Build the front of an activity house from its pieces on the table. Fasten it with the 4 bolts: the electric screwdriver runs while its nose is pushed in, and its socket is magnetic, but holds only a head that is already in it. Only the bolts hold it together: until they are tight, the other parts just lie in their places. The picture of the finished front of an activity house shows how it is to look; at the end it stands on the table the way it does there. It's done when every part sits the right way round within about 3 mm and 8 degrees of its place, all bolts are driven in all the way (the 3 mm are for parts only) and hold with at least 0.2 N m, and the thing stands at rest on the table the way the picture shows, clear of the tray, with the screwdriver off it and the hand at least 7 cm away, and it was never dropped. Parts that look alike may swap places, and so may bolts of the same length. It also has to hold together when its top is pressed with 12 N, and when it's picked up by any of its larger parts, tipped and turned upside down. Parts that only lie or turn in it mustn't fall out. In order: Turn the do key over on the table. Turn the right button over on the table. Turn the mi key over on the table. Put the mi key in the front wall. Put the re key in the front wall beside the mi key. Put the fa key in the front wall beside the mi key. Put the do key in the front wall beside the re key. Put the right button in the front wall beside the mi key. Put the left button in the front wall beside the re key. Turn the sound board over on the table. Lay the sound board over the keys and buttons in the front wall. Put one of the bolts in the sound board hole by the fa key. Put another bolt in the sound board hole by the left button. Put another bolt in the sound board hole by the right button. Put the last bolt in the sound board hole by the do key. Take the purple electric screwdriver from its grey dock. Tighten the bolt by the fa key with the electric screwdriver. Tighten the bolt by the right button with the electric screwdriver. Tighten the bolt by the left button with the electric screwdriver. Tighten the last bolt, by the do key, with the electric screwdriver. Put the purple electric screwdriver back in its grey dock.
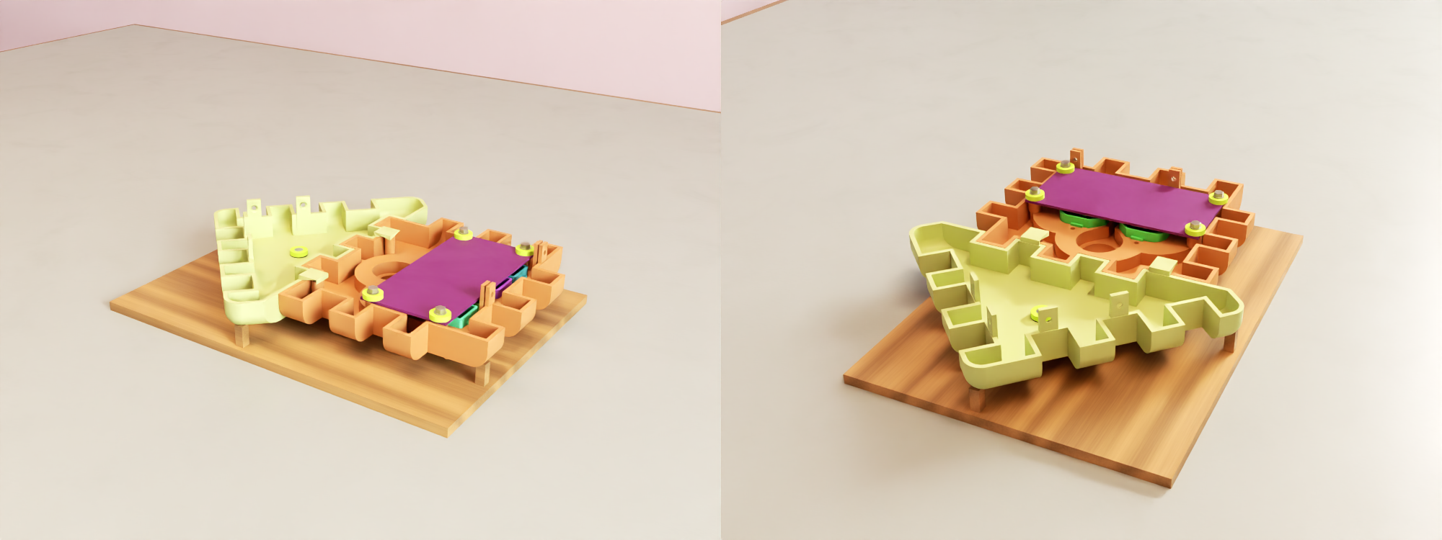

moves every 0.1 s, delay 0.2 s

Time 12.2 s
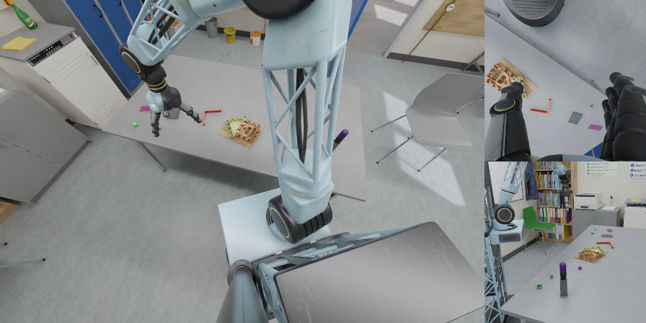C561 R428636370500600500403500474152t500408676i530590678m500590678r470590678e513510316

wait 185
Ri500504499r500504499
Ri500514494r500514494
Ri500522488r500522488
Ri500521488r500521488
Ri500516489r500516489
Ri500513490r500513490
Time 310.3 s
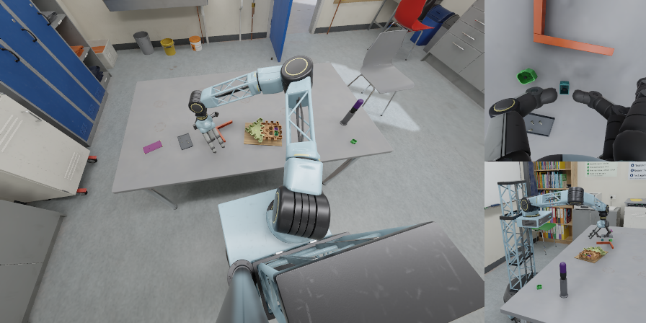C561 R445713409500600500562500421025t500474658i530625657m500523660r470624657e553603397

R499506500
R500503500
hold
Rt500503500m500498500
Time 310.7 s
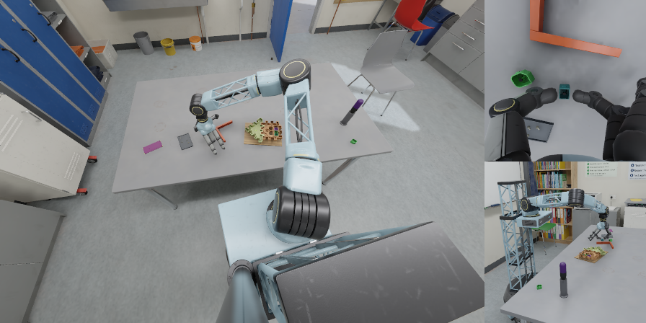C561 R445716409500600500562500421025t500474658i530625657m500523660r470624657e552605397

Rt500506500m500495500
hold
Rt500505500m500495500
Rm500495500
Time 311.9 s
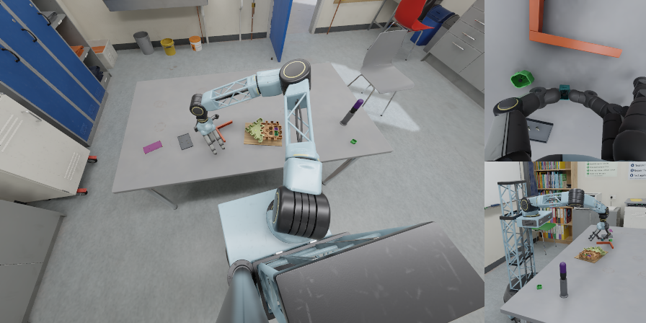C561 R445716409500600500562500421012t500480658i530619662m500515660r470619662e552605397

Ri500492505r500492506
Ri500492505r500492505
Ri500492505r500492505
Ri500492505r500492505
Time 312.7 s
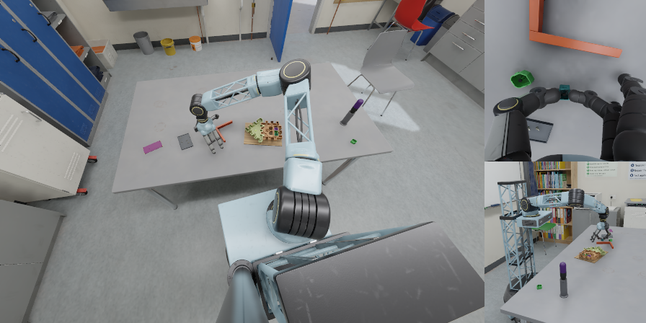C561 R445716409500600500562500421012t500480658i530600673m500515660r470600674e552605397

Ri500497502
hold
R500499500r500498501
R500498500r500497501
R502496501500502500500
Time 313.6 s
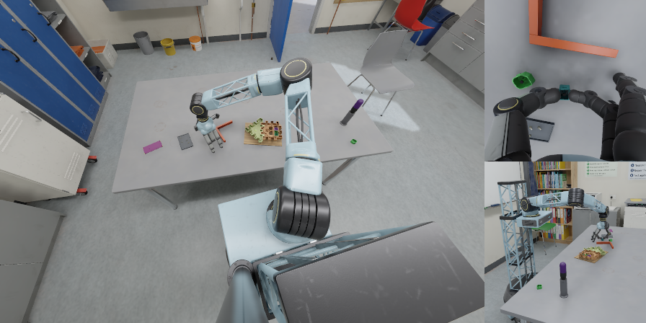C561 R446713410500600501556500417012t500480658i530595676m500515660r470596676e554602396

R530490513503532499500
R532491514503534499500e520483492
R532491514504534499500e520485493
R533493514504534499500
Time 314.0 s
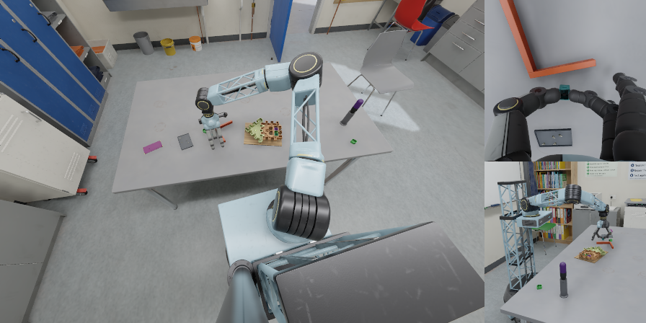C561 R458708415503600504515504401012t500480658i530595676m500515660r470595677e563594393

R533493513504534499500e519484491
R533493511504534500500
R534494511505534500500e519485490
R533495509505534500500
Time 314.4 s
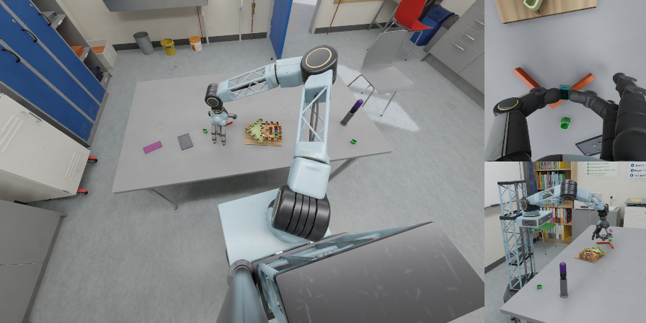C561 R472705421507599508464510407012t500480658i530595676m500515660r470595677e571588389

R532495509505534501500e517485490
R532493510506534502500
R533494508506534502500e517486488
R533495507506534502500
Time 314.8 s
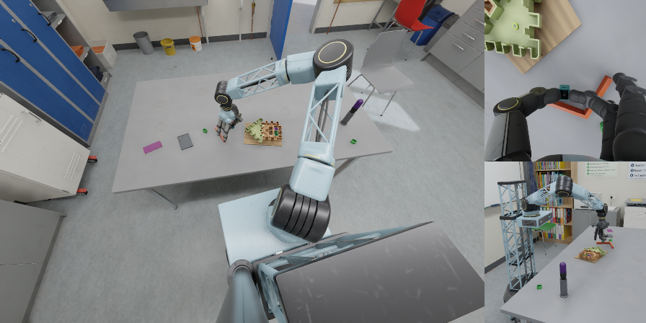C561 R487703426510599511422515439012t500480658i530595676m500515660r470595677e579581385

R533496506506534502500e517488488
R534495506507534502500
R535498506507533503500e518489487
R535498506507533504500
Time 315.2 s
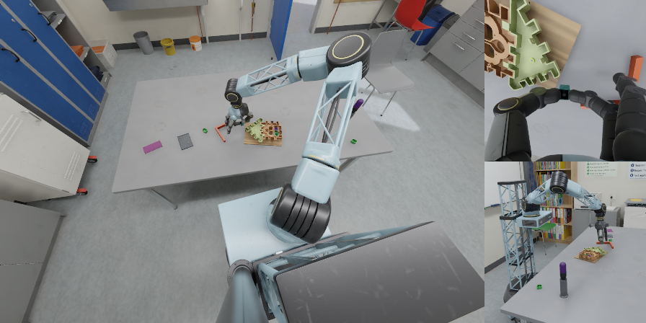C561 R501701429513598515402515487012t500480658i530595676m500515660r470595677e586575379

R536499505508534504500e519491487
R535498504508534504500
R535498502508533504500e517491486
R536498501508533504500
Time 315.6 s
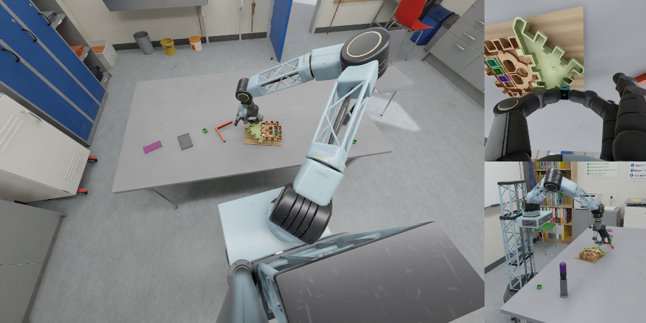C561 R517700431516597519408508539012t500480658i530595676m500515660r470595677e594571373

R536500500509533505500e518493484
R534501499510532505500
R533501497510532506500e518495485
R531500496509533506500
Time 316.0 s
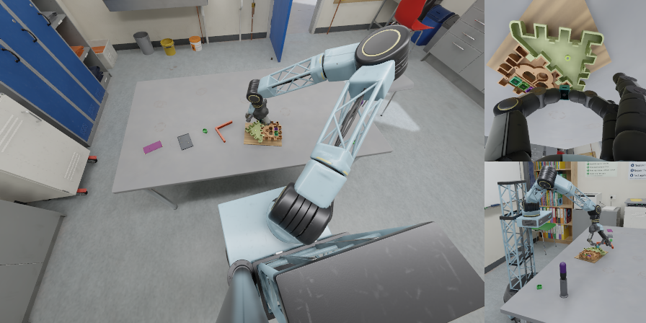C561 R533700432520595522439494579012t500480658i530595676m500515660r470595677e601567366

R531501496509532506500e518498486
R530503497509529506500
R526505497508524505500
R520505498506518503500
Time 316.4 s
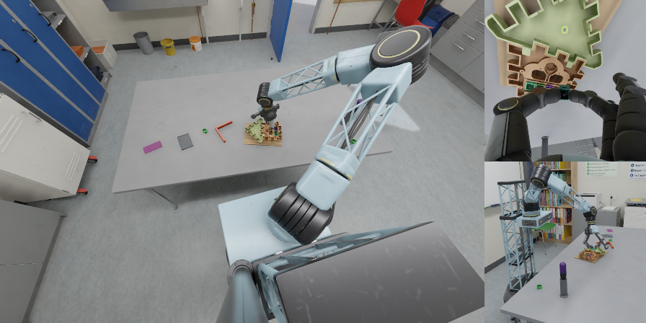C561 R547700430523594526483478596012t500480658i530595676m500515660r470595677e609566360

R510505499503510502500e508505497
R504505500501504501500
hold
hold
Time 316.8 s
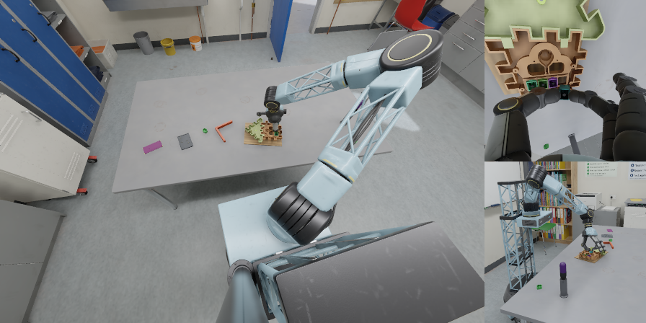C561 R554702430524593527507471595012t500480658i530595676m500515660r470595677e613568358

R500500500501500500500
hold
R500500500
hold
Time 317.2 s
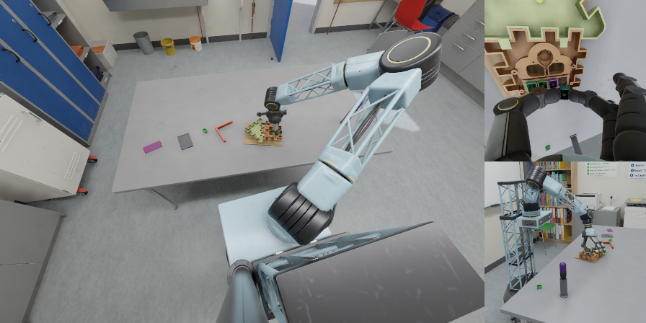C561 R554703430524593528508470595012t500480658i530595676m500515660r470595677e612568358

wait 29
R499501501499501500500
R499503501498501500500
R498505501498500500500
R499504501
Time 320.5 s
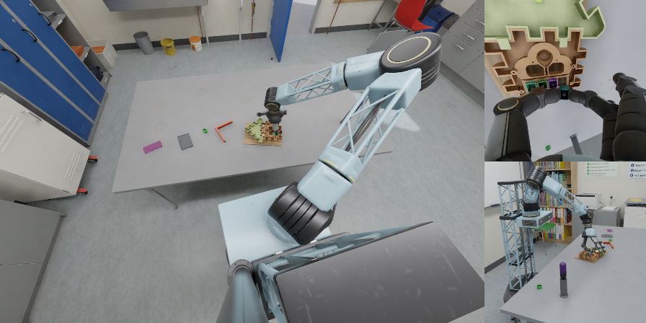C561 R554703430524593527508471595012t500480658i530595676m500515660r470595677e612569359

R500505502
R501506501
R502507501
R502506501
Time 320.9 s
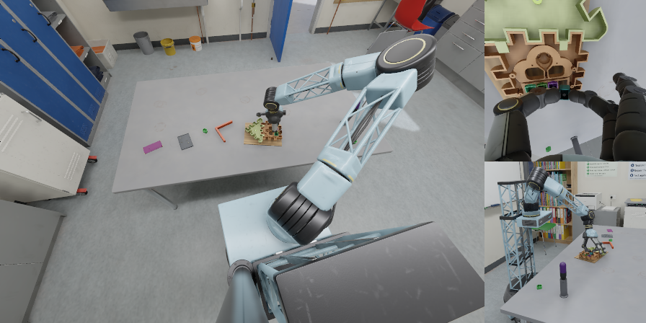C561 R553706431524594525508472596012t500480658i530595676m500515660r470595677e612570361

R501505501
R500504500
R500503500
R500502500
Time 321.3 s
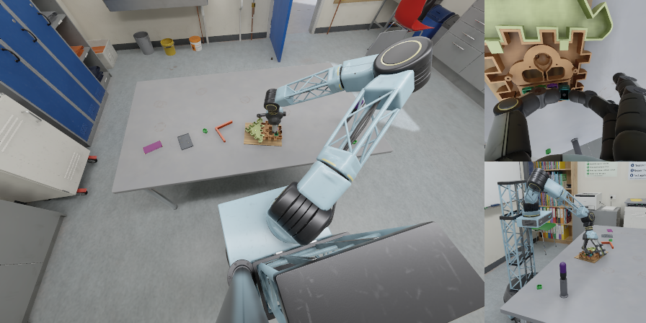C561 R554708431524594525508472596012t500480658i530595676m500515660r470595677e612572361

R499501500500500501500
R499500500500499502500
R500500500500499503500
R501500500500499504500e512505493
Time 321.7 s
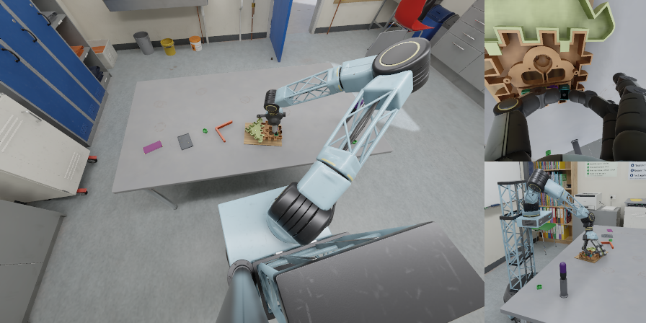C561 R554709431523594526508472596012t500480658i530595676m500515660r470595677e613572361

R501500500500498505500
R501500500501498506500
R500500500501498506500
R501500500500499506500
